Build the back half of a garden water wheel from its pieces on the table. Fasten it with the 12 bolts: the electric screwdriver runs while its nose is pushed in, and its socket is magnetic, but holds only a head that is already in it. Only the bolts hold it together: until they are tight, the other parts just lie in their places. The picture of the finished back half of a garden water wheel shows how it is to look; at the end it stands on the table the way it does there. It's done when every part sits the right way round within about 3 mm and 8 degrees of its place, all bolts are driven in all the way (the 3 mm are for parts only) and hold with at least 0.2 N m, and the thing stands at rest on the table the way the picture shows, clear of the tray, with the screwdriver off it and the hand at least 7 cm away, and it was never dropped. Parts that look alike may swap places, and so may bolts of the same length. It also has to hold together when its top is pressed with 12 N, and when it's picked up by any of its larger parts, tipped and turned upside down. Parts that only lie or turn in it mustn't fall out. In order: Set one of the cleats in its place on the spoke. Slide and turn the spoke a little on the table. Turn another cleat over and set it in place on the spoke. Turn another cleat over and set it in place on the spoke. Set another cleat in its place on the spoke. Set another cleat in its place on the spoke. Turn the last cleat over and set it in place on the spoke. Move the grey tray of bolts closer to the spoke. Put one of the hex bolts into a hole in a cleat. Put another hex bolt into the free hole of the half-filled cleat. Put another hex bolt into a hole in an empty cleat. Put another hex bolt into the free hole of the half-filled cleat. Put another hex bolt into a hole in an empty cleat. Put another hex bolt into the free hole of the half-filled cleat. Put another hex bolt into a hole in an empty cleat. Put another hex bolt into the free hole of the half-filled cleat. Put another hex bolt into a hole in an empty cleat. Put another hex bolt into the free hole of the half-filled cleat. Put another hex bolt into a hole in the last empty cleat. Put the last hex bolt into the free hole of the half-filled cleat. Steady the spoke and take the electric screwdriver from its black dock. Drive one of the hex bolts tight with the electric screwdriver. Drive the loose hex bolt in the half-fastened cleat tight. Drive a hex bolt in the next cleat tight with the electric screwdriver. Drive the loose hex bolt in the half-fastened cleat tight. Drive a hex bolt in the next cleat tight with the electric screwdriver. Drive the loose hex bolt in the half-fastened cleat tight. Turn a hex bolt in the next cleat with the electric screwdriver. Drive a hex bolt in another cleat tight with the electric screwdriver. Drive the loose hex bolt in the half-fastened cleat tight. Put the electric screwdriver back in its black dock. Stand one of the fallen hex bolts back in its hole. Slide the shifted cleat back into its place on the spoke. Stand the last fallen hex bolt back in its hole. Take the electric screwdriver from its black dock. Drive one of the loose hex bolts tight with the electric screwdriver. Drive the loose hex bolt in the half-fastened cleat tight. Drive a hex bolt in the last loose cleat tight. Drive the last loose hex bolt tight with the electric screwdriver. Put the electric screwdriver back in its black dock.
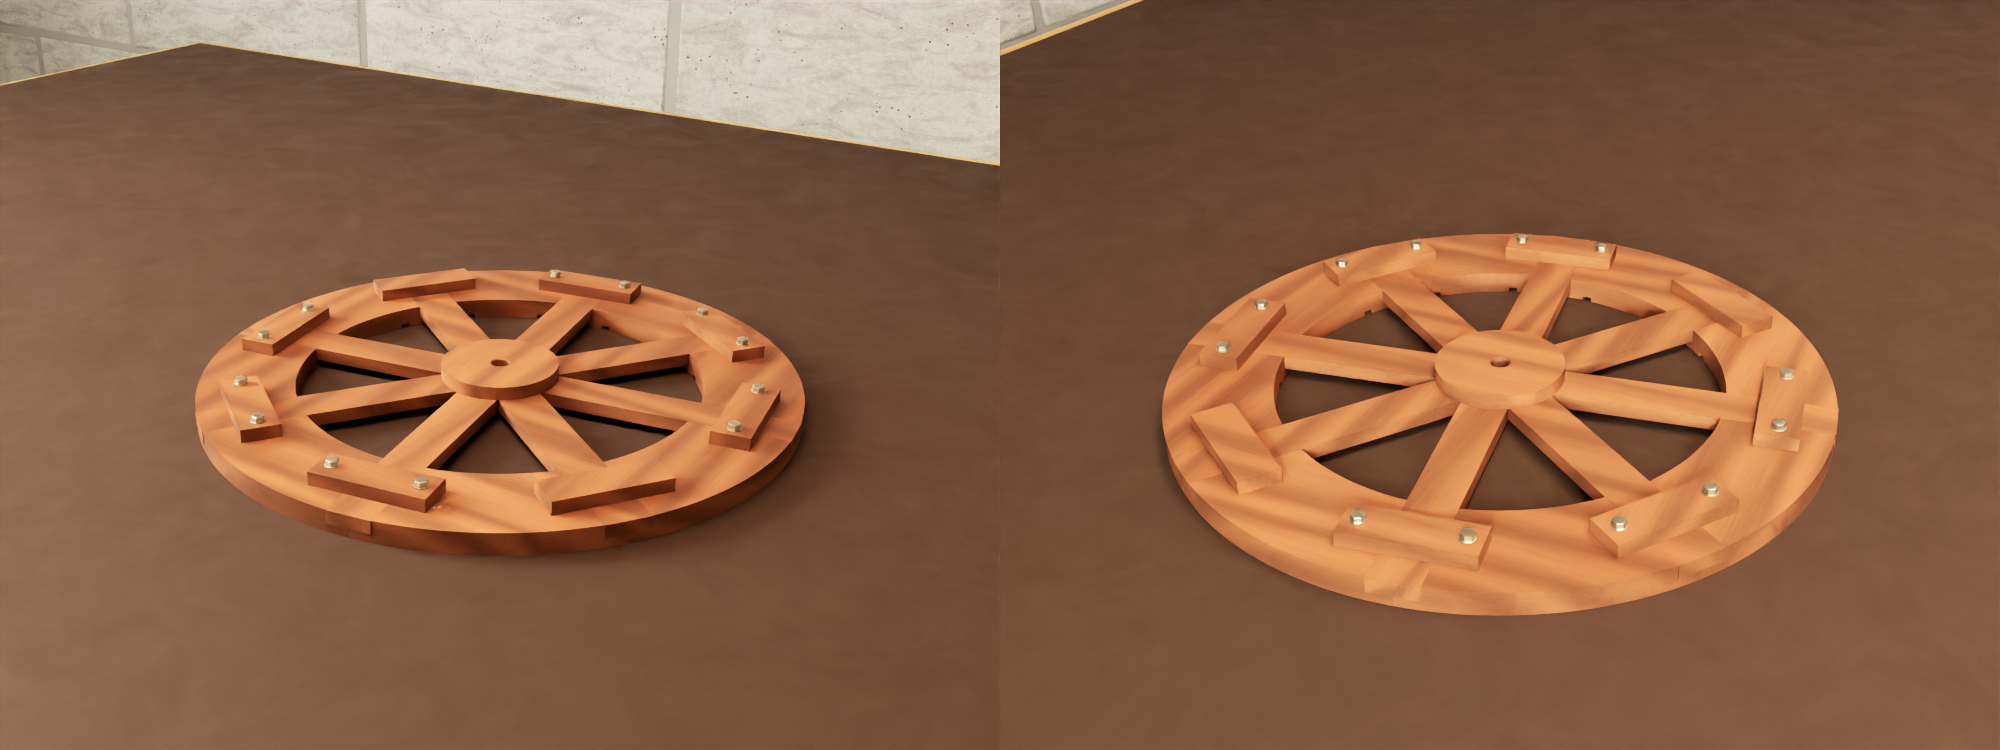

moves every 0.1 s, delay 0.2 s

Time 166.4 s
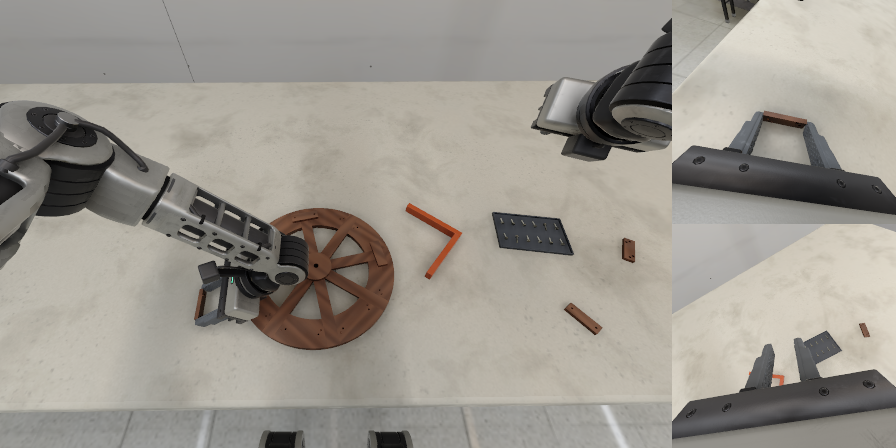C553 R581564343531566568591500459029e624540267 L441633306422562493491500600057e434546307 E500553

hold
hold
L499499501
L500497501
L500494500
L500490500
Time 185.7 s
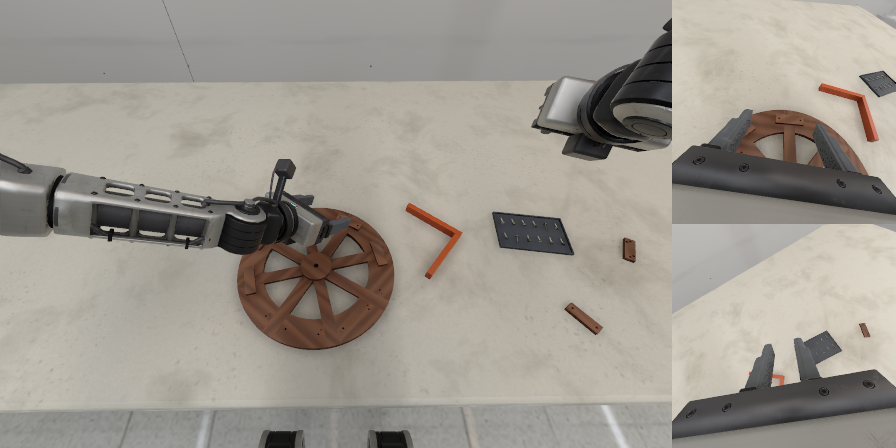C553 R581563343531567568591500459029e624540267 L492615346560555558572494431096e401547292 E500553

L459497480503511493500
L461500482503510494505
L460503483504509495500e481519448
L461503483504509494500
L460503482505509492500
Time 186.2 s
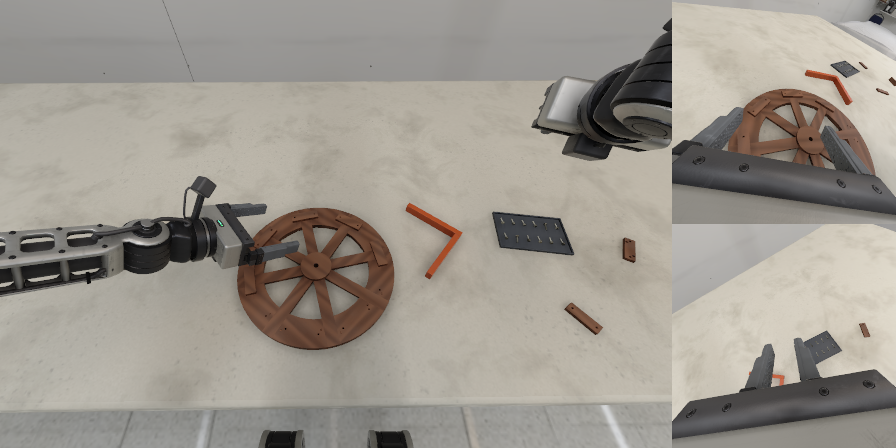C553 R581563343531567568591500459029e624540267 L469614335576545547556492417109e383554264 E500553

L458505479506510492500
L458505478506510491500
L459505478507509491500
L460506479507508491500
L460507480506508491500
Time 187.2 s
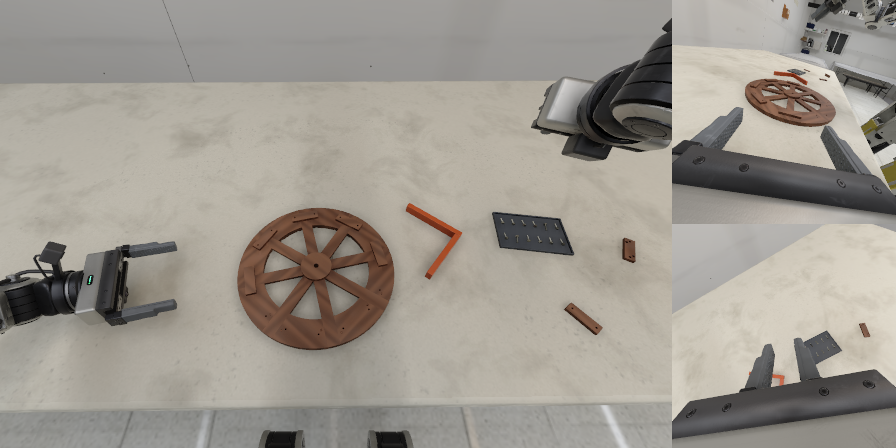C553 R581564343531567568591500459029e624540267 L429619314595512528528500404109e381562247 E500553

L500500500500501500500
hold
L500501500
hold
hold
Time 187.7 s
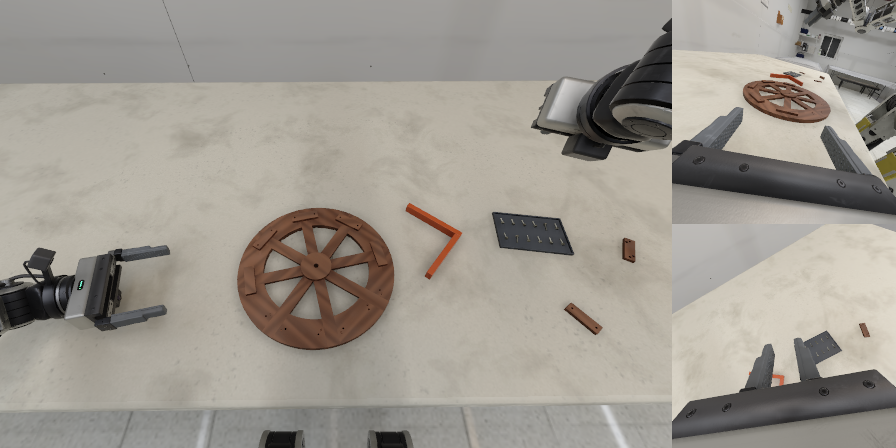C553 R581564343531567568591500459029e624540267 L428619314596511527527500404109e382562248 E500553

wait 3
R501499500
R501498499500500500503
R504499498498499499500
R509501495494499497506
R516505491490498495500
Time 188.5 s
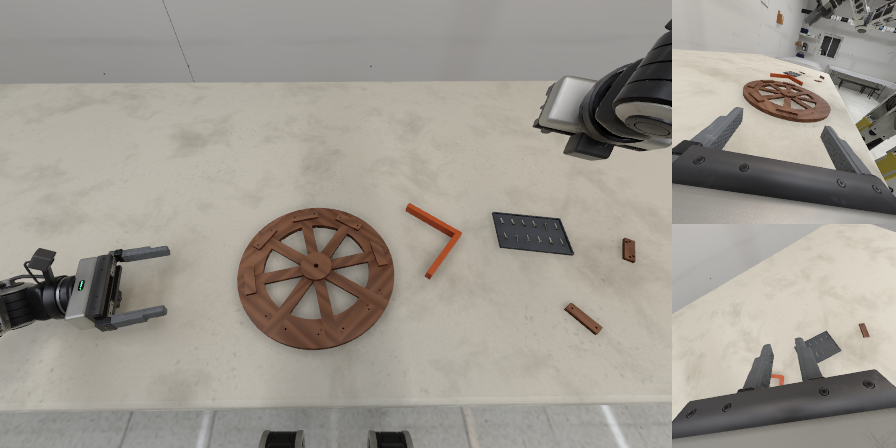C553 R582563342531568567592498460038e624539267 L428619314596511527527500404109e382562248 E500553

R523509486487496494509
R529515483483495492500
R533520480479494491509
R536522479478493491500
R538522478477493492508
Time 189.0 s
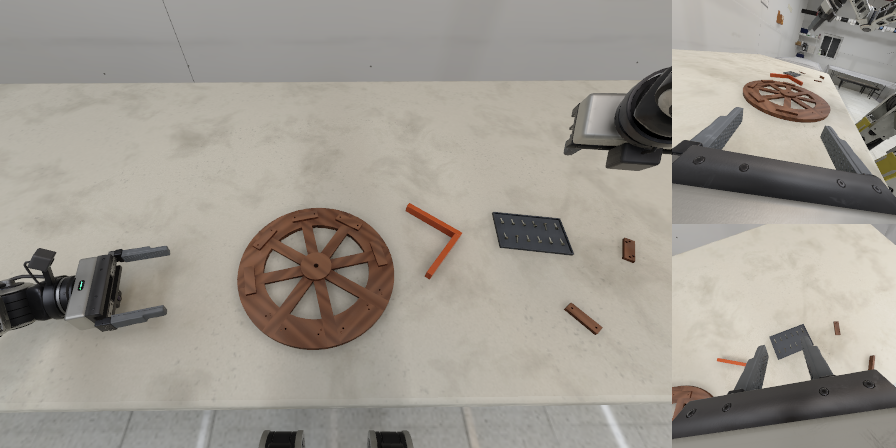C553 R597571333536581546593474473056e628535259 L428619314596511527527500404109e382562248 E500553

R538523477476493492500
R538525477476492493506
R538525477477492494500
R537525477477492494500
R536526478476492495500
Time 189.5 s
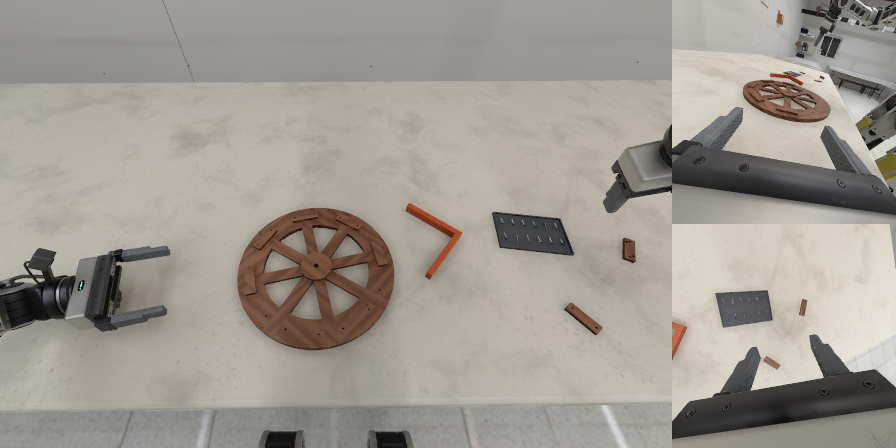C553 R616583321543589517590457500070e630532250 L428619314596511527527500404109e382562248 E500553

R536528479476492497500
R534530480476492498500
R532531480476492498504
R532530481476491498500
R533529482476492499500
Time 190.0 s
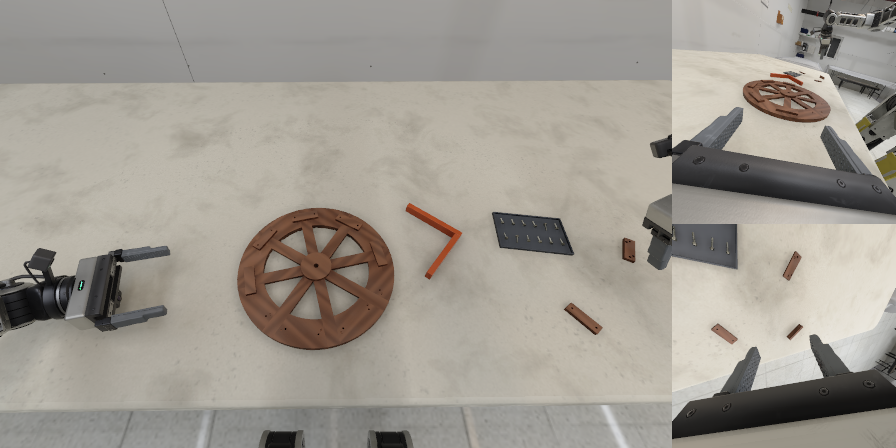C553 R637601309548585480584461537074e630535252 L428619314596511527527500404109e382562248 E500553

R533529481476493501500
R533529480476493501500e493513516
R531528482478493502500
R528527487480494502500
R522525489482495502503
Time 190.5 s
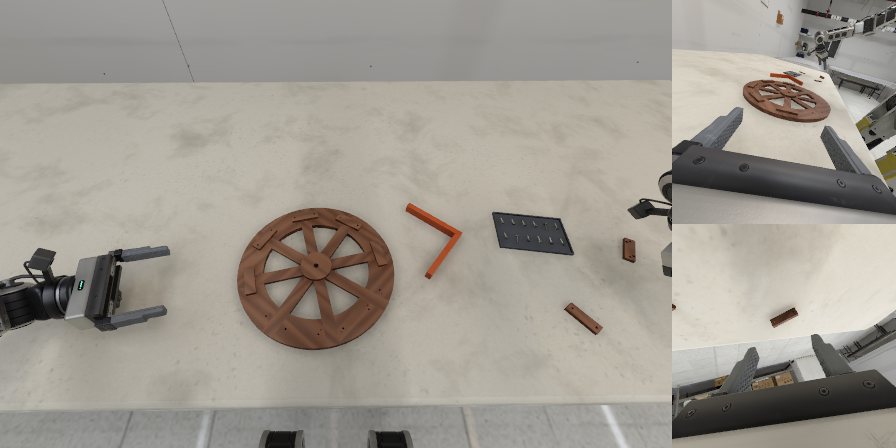C553 R655616298551571451579486560074e626543260 L428619314596511527527500404109e382562248 E500553

R516521493486497502500
R510515497492498501494
R504510499496498500500
R501506499498499500500
hold
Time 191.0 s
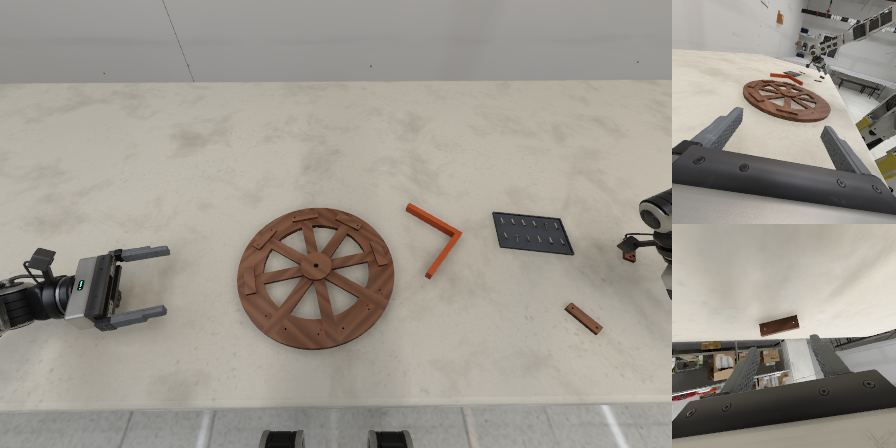C553 R661625295551562440576500565071e620552268 L428619314596511527527500404109e382562248 E500553

hold
hold
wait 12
R500501500
R500503499
R500506498
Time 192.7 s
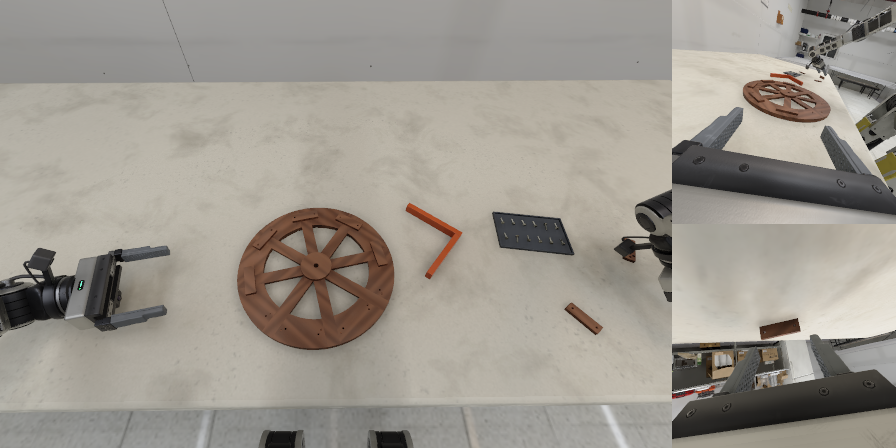C553 R662626295551562440576500565071e619552269 L428619314596511527527500404109e382562248 E500553

R499510499
R499512499
R499511499
R500509500
R500506501
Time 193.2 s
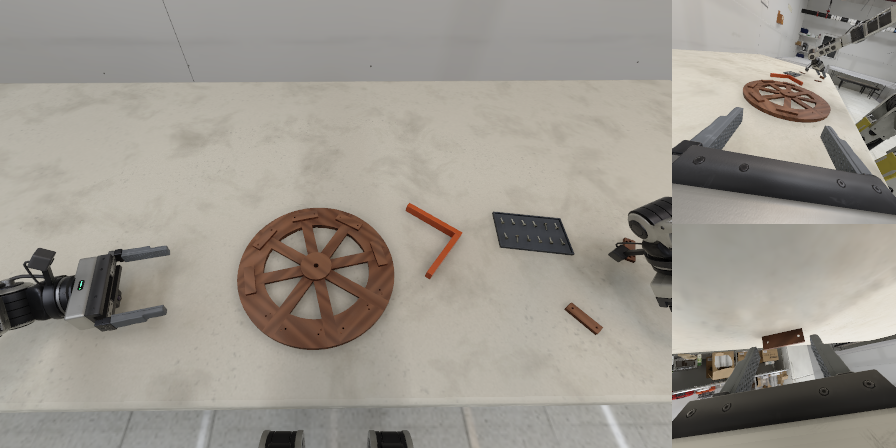C553 R661631294551562440576500565071e617555270 L428619314596511527527500404109e382562248 E500553

R500503501
hold
hold
R500500500500500500476
hold
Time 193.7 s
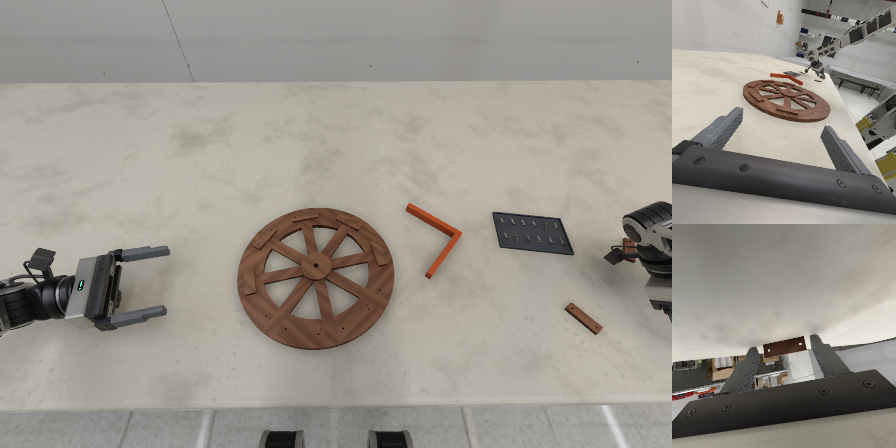C553 R661632294551562440576500565071e616557271 L428619314596511527527500404109e382562248 E500553

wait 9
R500499500
R500497500501500500500
R498492500503503500500
R495487501505507501500
R488483503508511502500
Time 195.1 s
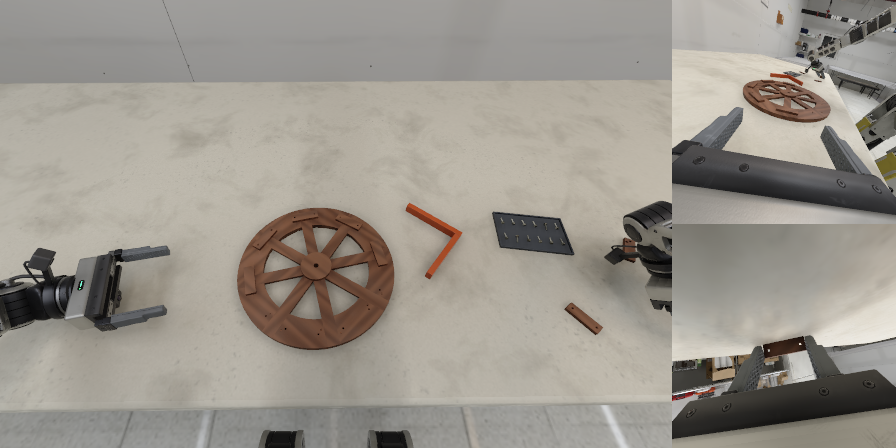C553 R661631294551563441577498564057e618555270 L428619314596511527527500404109e382562248 E500553

R481481506510515502500
R473482507511520502500
R465483509512524502500
R461484510511527502500
R458485511510528503500
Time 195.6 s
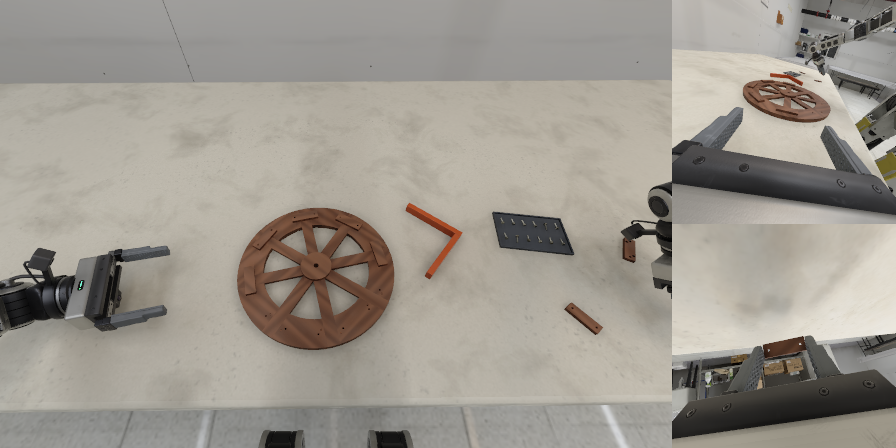C553 R651622297532574441591492540057e622549266 L428619314596511527527500404109e382562248 E500553

R458487512508528504500
R459489512505529504500e500497502
R458493513503529504500
R456496513501529504500
R457497513499528504500
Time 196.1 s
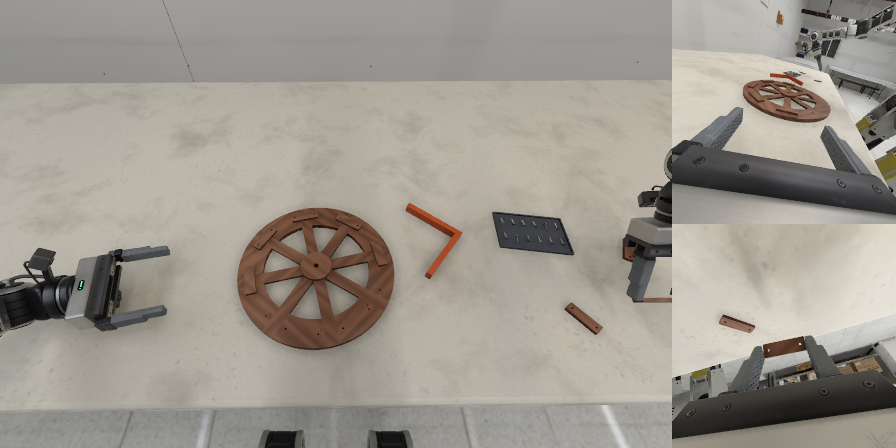C553 R628615304497584446599494486057e623547266 L428619314596511527527500404109e382562248 E500553

R460497512498526505500
R466498510497523504500
R472499509497518503500
R481499506498512503500
R490499503498507502500
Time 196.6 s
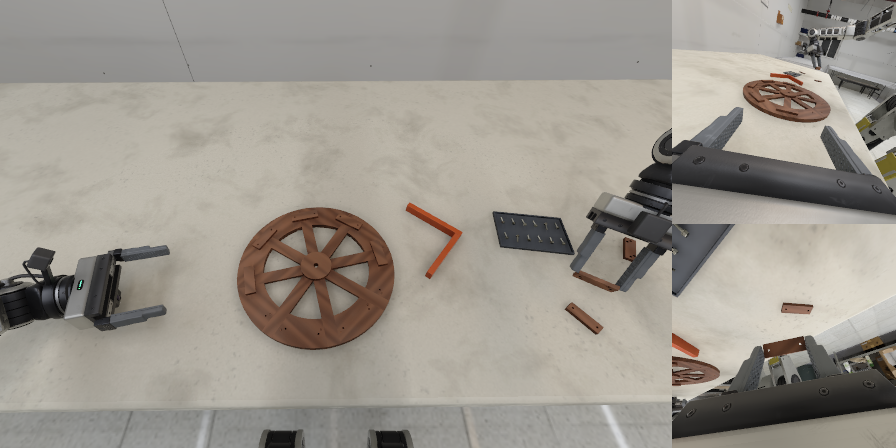C553 R603614305466581452581500442057e617552262 L424620309596511526526500404109e378563244 E500553

R496499501
hold
hold
hold
R500500500
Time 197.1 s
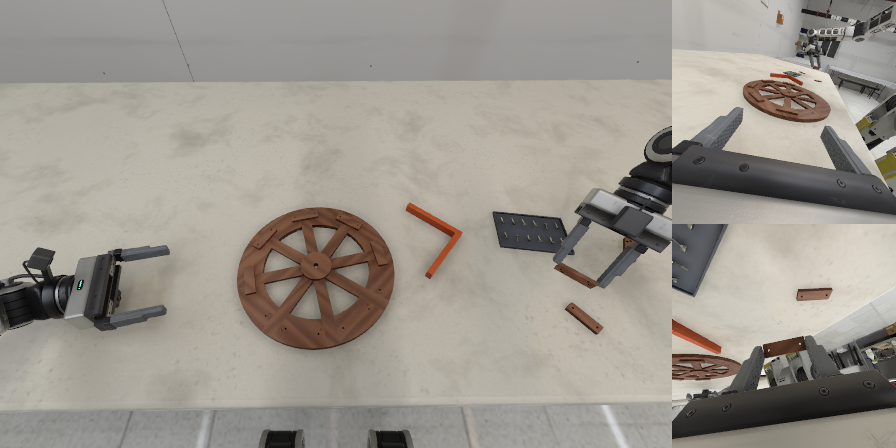C553 R598614307460579454576500435057e616553262 L424620309596511526526500404109e378563244 E500553

hold
R500499500
R500497500501499500500
R500494500502497501500
R500491500503493503500
R498489500505489504500
R495489500508484505500
R492490499510479507500
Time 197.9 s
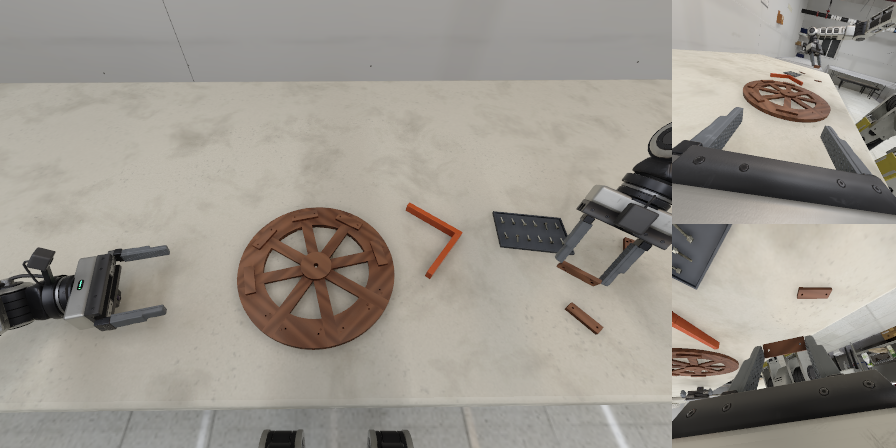C553 R598610307462580454582506443057e617551261 L424620309596511526526500404109e378563244 E500553

R488493500511475508500
R484496500510472508500
R480499500510471508500e499498503
R478501499510472509500
R479502499509472509500
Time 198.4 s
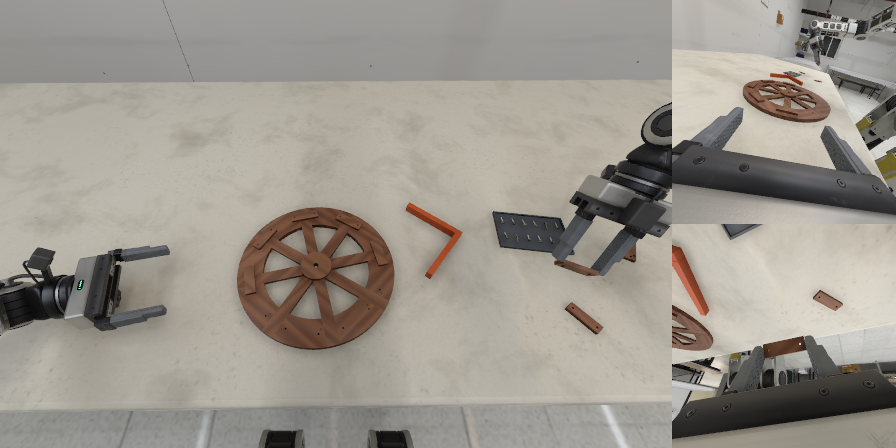C553 R591607306473585454596526491057e618550261 L424620309596511526526500404109e378563244 E500553

R479503499508471508500
R478503499507471508500
R479502499507471508500
R480502500506470508500
R479503501505470508500
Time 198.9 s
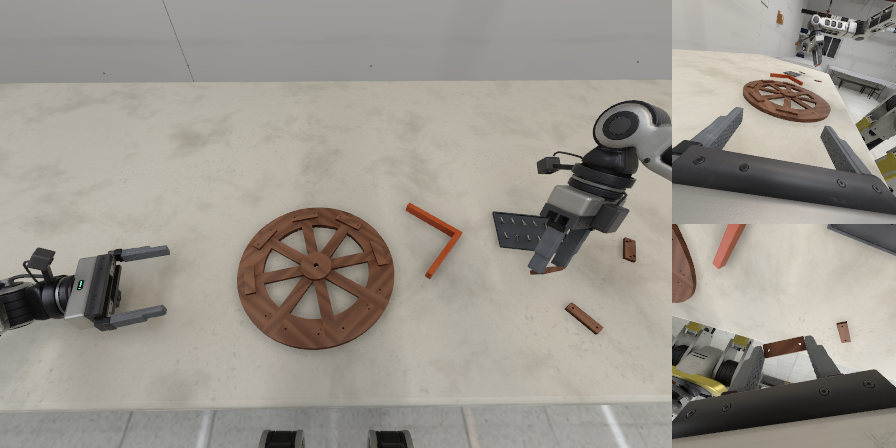C553 R580608306483588456583537541057e616552264 L424620309596511526526500404109e378564244 E500553

R478503501504470508500
R478502500503470508500
R478502499503470508500e491497514
R478502498502470507500
R478501498501470507500e489497516
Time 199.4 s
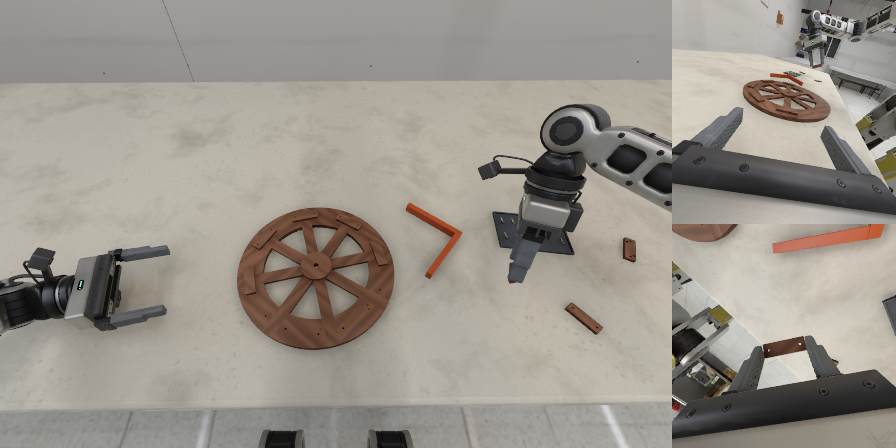C553 R568609306495590457540542582057e611555271 L424620309596511526526500404109e378563244 E500553

R478503499501469507500e488496517
R479503500500470507500
R479504500499470507500e485497518
R478506500498470507500
R477507499497470507500e481501517
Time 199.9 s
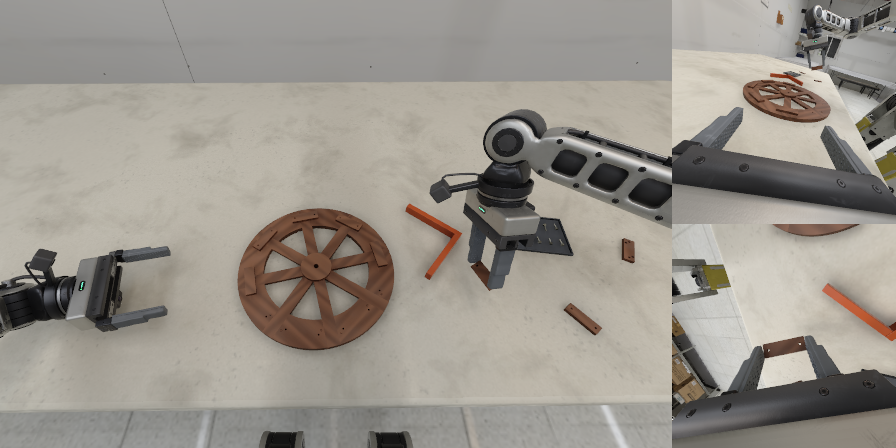C553 R559611310509591459476542588057e607553285 L428620314596511527527500404109e382563248 E500553

R478507498496469507500e481496518
R479507499496469507500
R480508499495470506500
R480508498494470506500e477499516
R479507499493470506500e476493518
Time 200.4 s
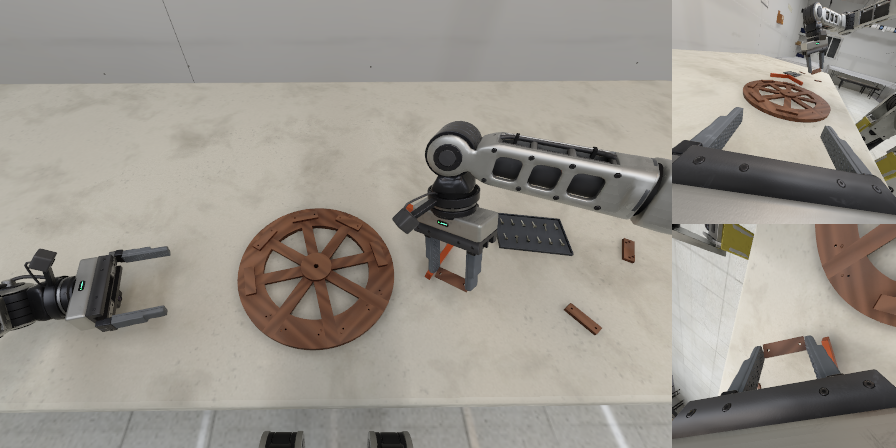C553 R547615310521590461427541555057e596553295 L428620314596511527527500404109e382563248 E500553

R479506500493471506500
R480507499492471506500
R481507498491470506500
R481507497490470506500e472495512
R481507498490471505500
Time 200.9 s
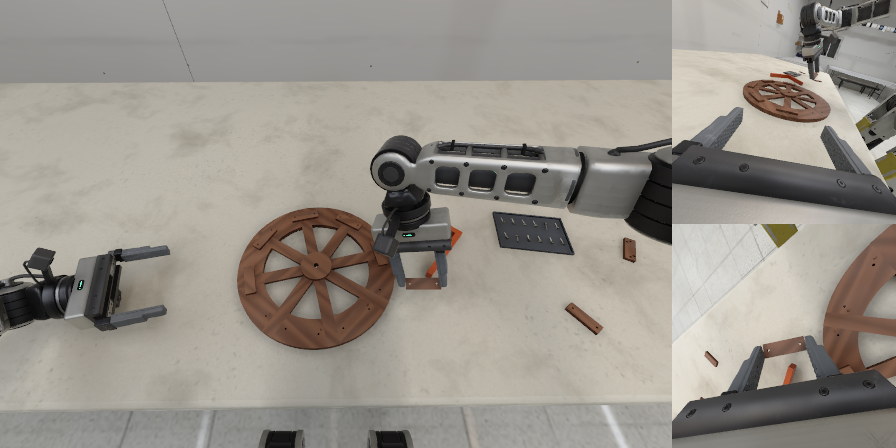C553 R533619304532587463407536506057e578554297 L424620309596511526526500404109e378563244 E500553

R481507501489472505500
R481507500488472505500e469503505
R480507500487472505500e467497505
R481508500487473505500e467495505
R485511500487475505500 L500500500
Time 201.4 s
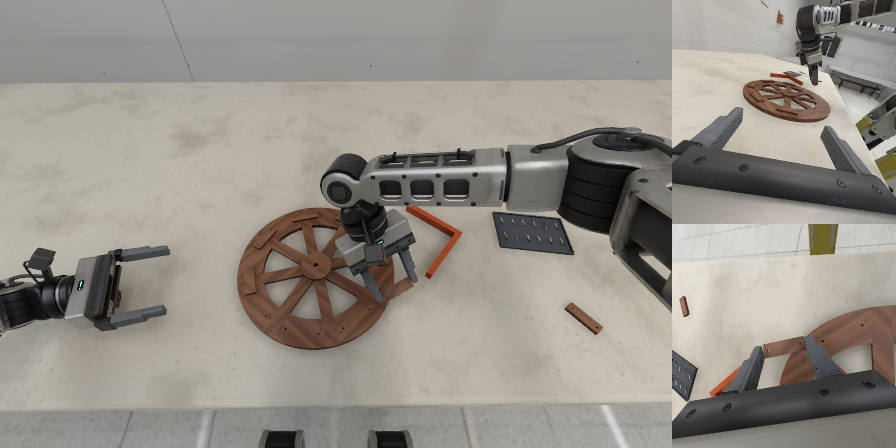C553 R523623304543583465417522449057e561553301 L424620309596511526526500404109e378563244 E500553

R490512501489478504500
R494511501491483503500
R497509500494489502500
R499506500497494501500
R500503501498497501500
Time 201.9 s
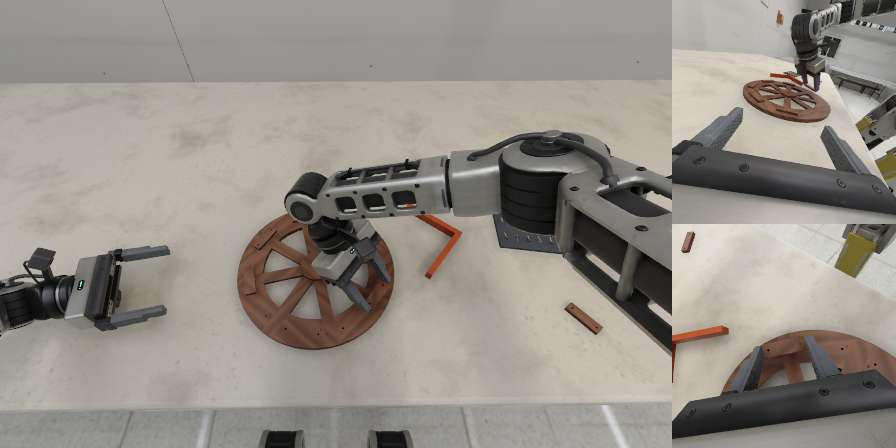C553 R520627309551580467444502417057e553554306 L428619314596511527527500404109e382562248 E500553

hold
hold
R500500500
hold
hold
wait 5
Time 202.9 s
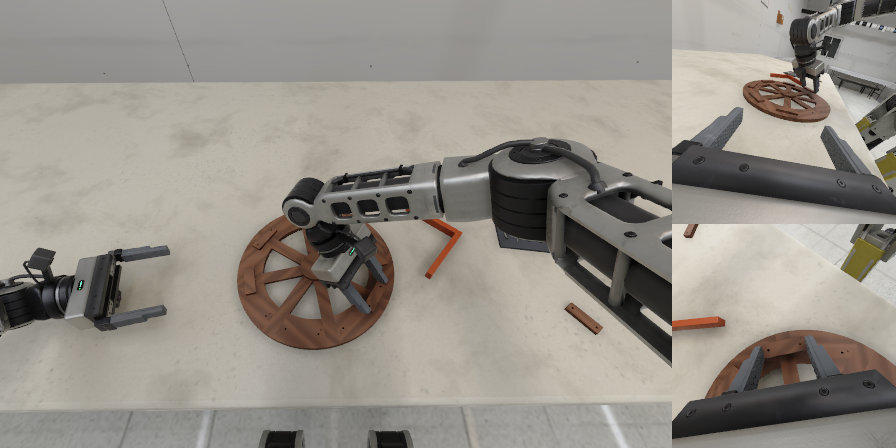C553 R520629309552579468447500415057e553554305 L428619314596511527527500404109e382562248 E500553

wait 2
R500500500500499499500
R500501499
R500502499
R500502500
R500502500500500499500
R500502500
hold
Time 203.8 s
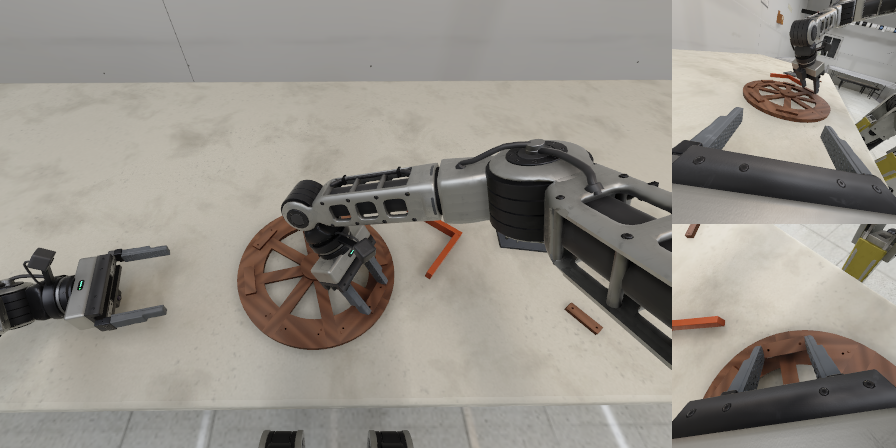C553 R520629309553579468448500415057e552555305 L428619314596511527527500404109e382562248 E500553

R500501500
hold
R500501499
R500502500
hold
R500501500
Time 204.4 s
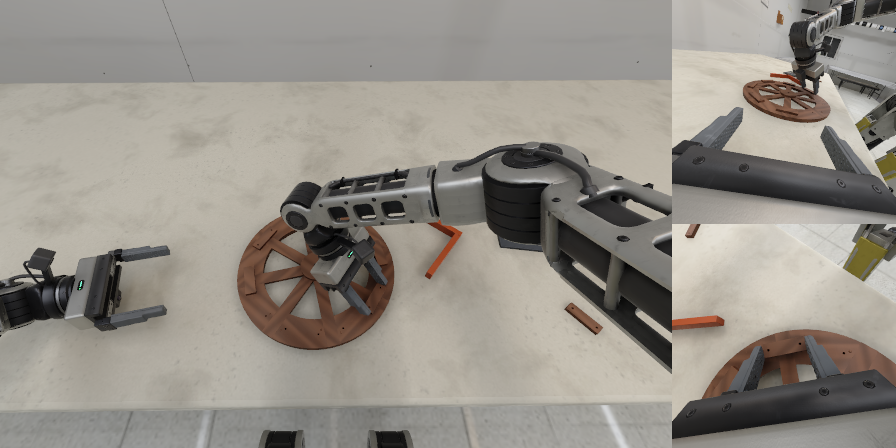C553 R520630309553578468448500415057e551555305 L428619314596511527527500404109e382562248 E500553

R500501500
R500501500
hold
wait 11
R500501500501500500514
R500501500501500500510
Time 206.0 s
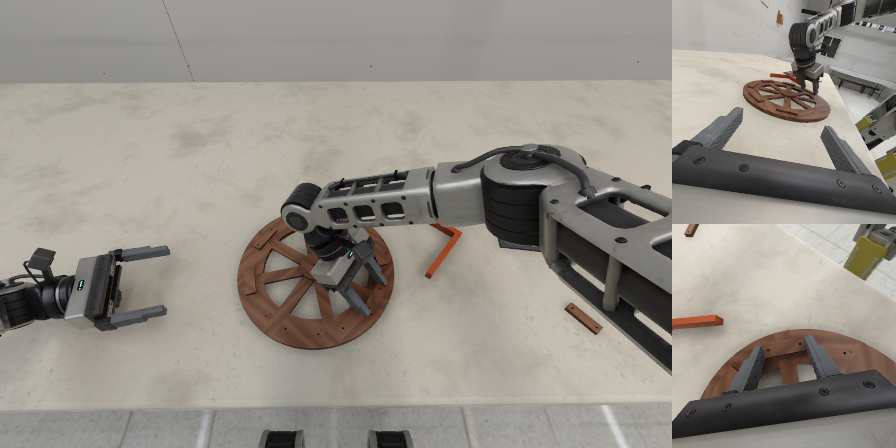C553 R520631309553578468448500415058e551555305 L428619314596511527527500404109e382562248 E500553

hold
hold
R500499501
R500496500
R500492500
R501488500
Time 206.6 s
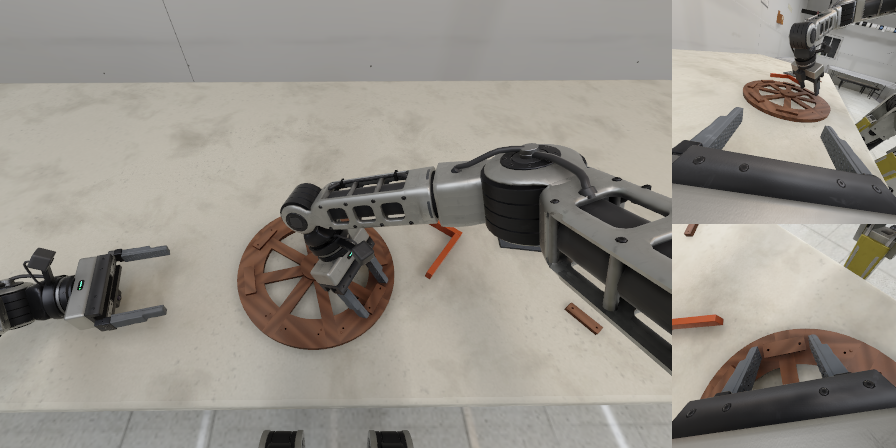C553 R520630309553579469448501415067e551555305 L428619314596511527527500404109e382562248 E500553

R501488500
R500491500
R500494500
hold
hold
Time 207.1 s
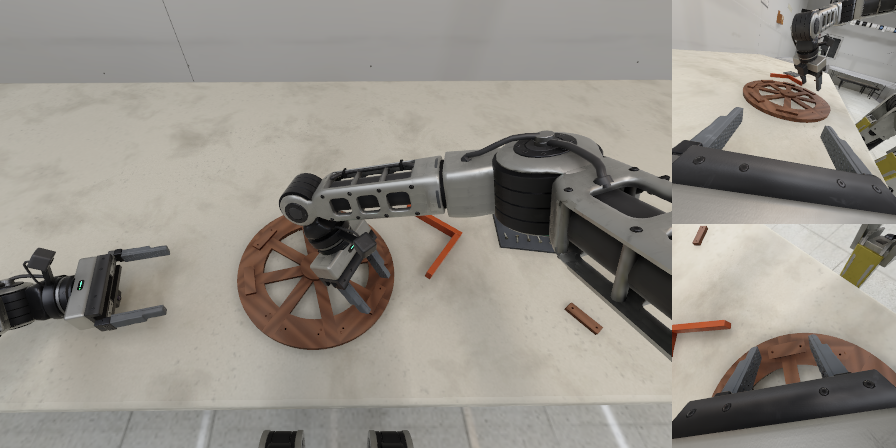C553 R520625309553579469448501415067e553552306 L428619314596511527527500404109e382562248 E500553

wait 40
R500499500
R501498500
R505496500501502501500
R510494499503505502500e518492503
R518494498506510502500
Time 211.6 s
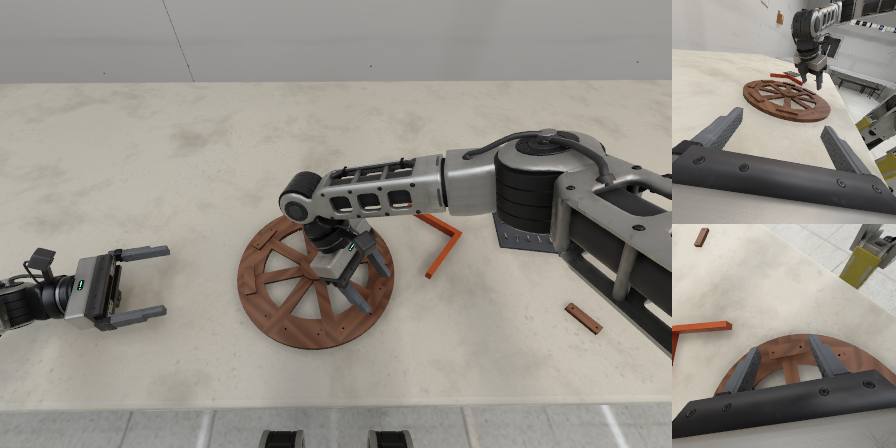C553 R520624309553579469448501415067e555552306 L428619314596511527527500404109e382562248 E500553

R525493498508515503500
R533493497509519505505
R541493496509523505500
R545494495509525505500e564487481
R545494495508526505500
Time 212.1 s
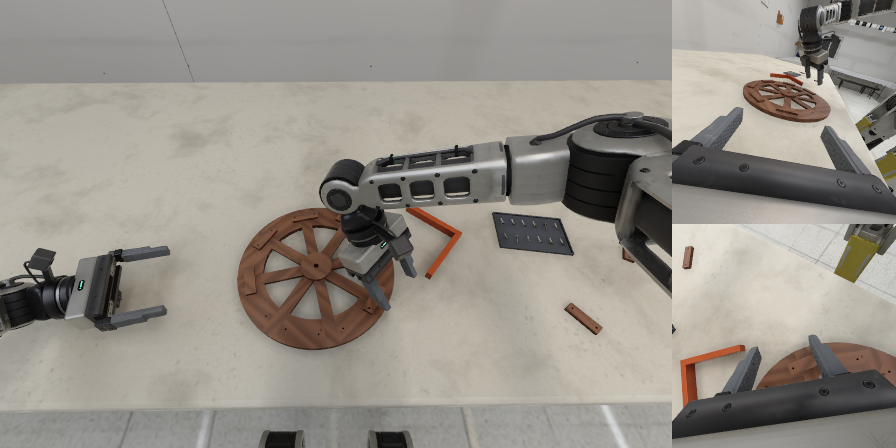C553 R534621308539586468427508432072e580547304 L428619314596511527527500404109e382562248 E500553

R545494495506527505500
R545495495505527505500
R546496494504528505503
R547498494502528505500
R547501495500528505500
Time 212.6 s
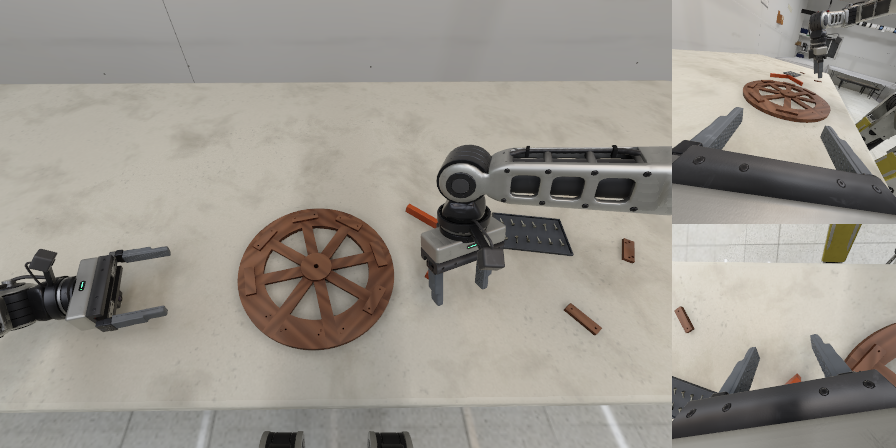C553 R559618305513593466403506478072e612541285 L428620314596511527527500404109e382563248 E500553

R545503496499528505496
R545504497498527505500
R546505497496527505500
R546506497495527505500
R546507496493527504500
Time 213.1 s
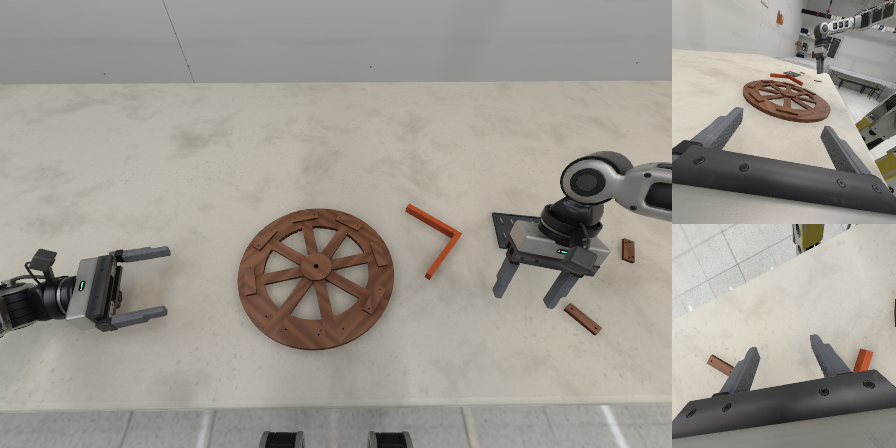C553 R587619303482592466407496536071e626537264 L428620314596511527527500404109e382563248 E500553

R543508496492525504500
R538510496492523504500
R531511497492520504500e498504504
R523510499493515503500
R514507500495509502500
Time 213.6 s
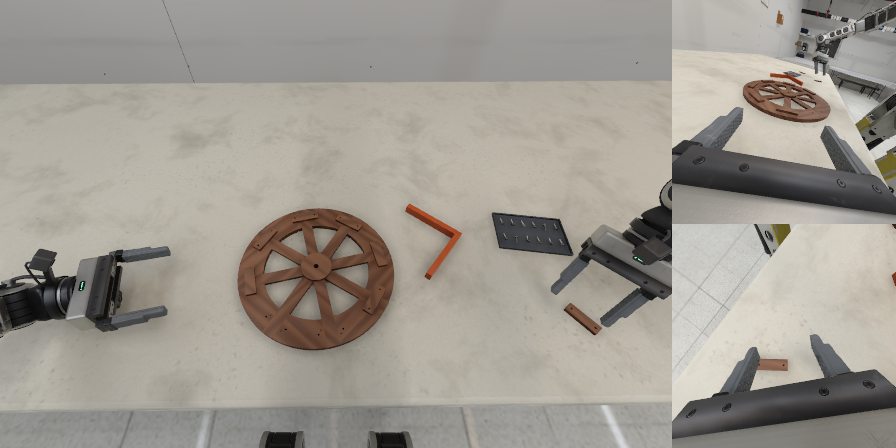C553 R609624301458585467434497575071e628538259 L428620314596511527527500404109e382563248 E500553

R507506499497505501500
R503504500
hold
hold
hold
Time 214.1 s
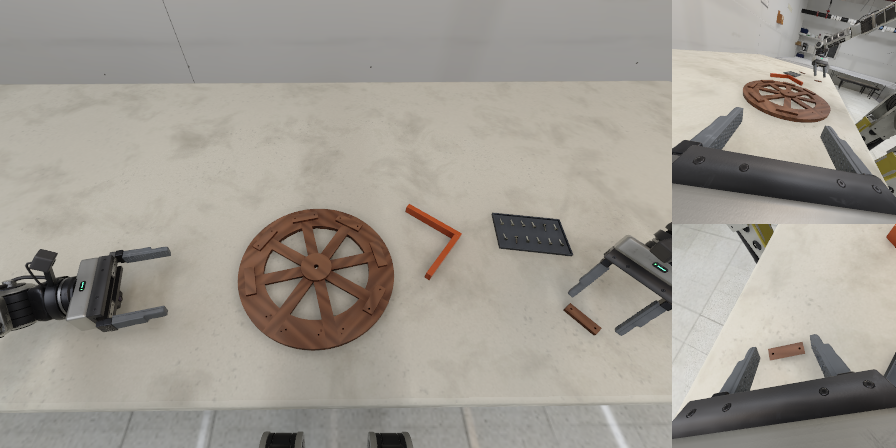C553 R613627301453582467441500581071e626541261 L428620314596511527527500404109e382563248 E500553

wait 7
R500501500
R499503500
R499506499
R500510498
R500513498
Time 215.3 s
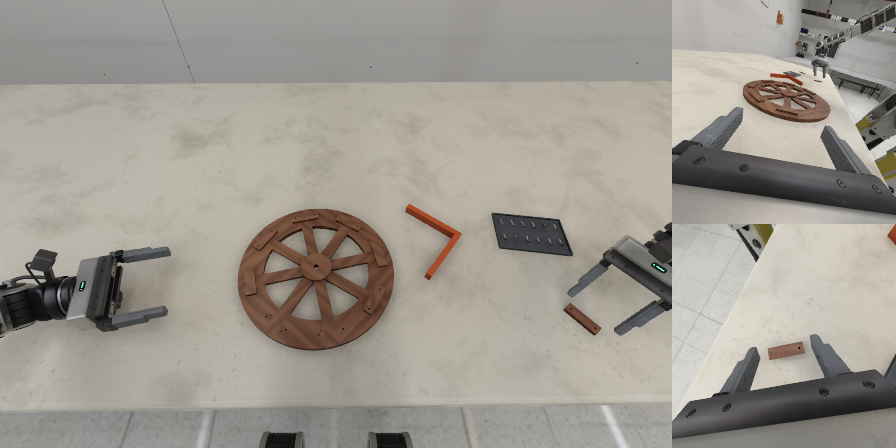C553 R613628300454582467441500581071e626541262 L428620314596511527527500404109e382563248 E500553

R500512499
R500510500
R500507501
R500504500
hold
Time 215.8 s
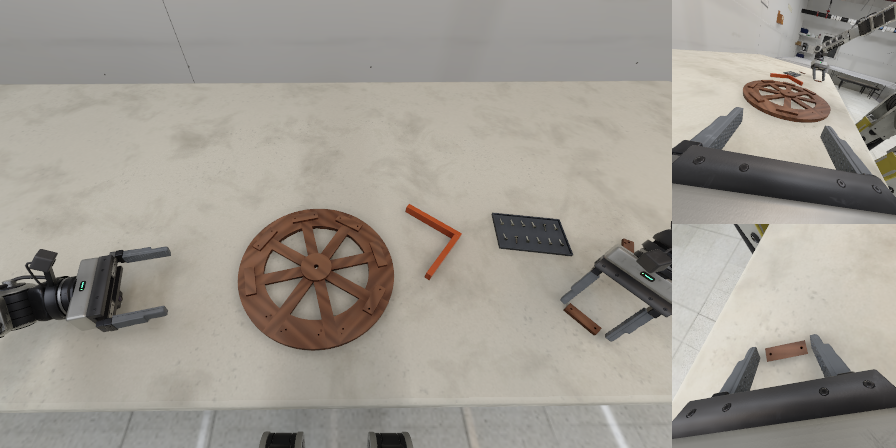C553 R613634300454582467441499581071e625544264 L428620314596511527527500404109e382563248 E500553

hold
R500500500500501500476
hold
hold
hold
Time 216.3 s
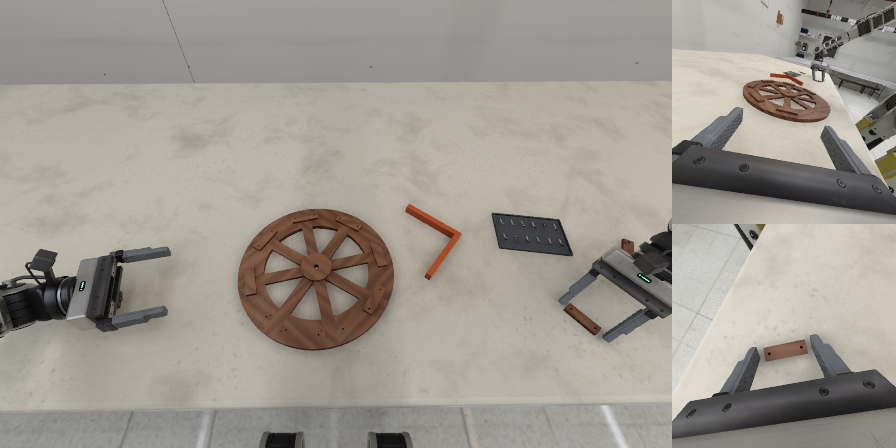C553 R613634300453582467442499581057e624544263 L428620314596511527527500404109e382563248 E500553

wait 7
R500499500
R500497500499500499500
R499492500497502498500
R496487500494505496500
R490485501491509493500
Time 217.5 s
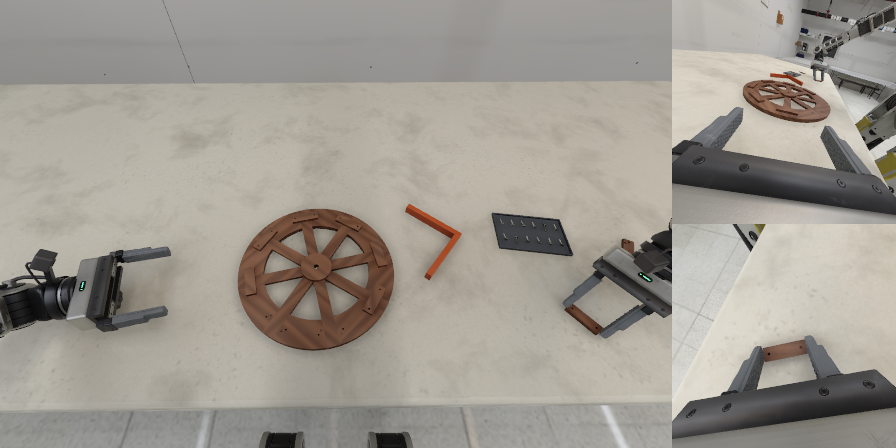C553 R613632300454582465444504583057e625544263 L428620314596511527527500404109e382563248 E500553

R484485501488513490500
R476486503485516488500
R468487506483518486500e496494513
R464488506482519484500
R463488505482520482500
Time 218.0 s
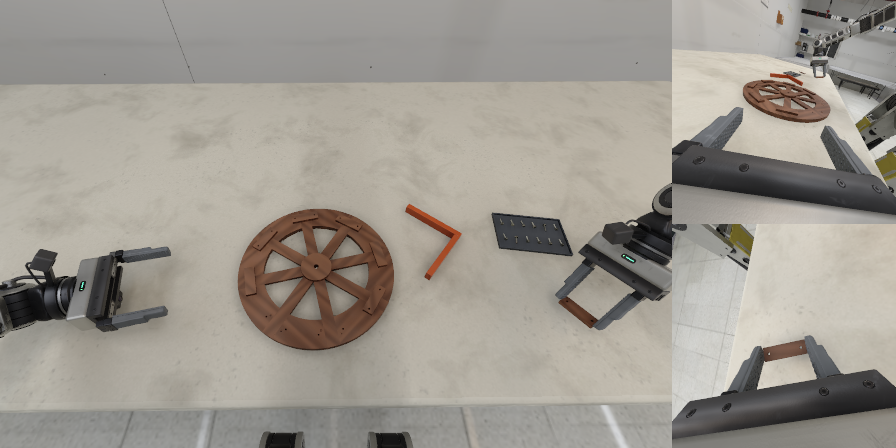C553 R600624302462581456473536589057e625540265 L428620314596511527527500404109e382563248 E500553

R463489505483519482500
R463490506484519482500
R463491506484519481500
R463491505484519480500e482499527
R462492505485519479500
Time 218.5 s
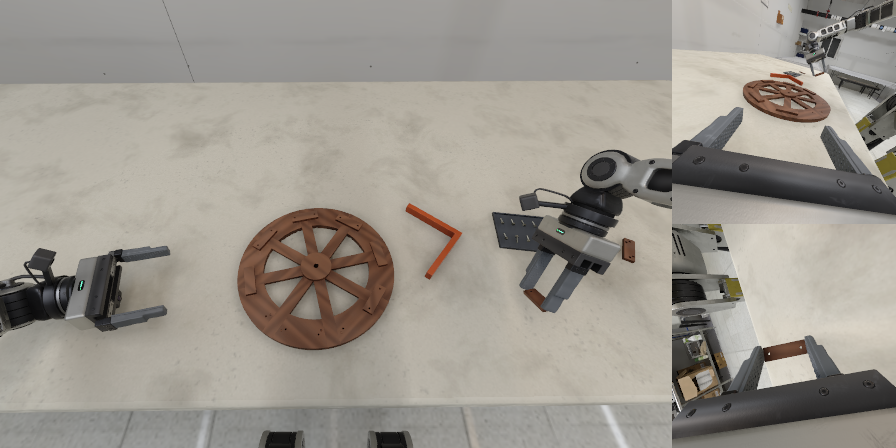C553 R582618304470577444517562576057e619539277 L428619314596511527527500404109e382562248 E500553

R461494507486518478500
R460496507486518478500
R461496506487518478500
R462498505488517477500e467502527
R463500505488516476500
